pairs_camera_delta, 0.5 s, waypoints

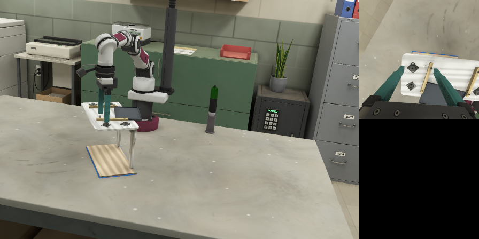R -265 -17 1370, -9 94 33, -39 -34 86, 80. Camera 669, 9 -94 -32

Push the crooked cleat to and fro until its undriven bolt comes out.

position x=-1 y=+15 z=+5
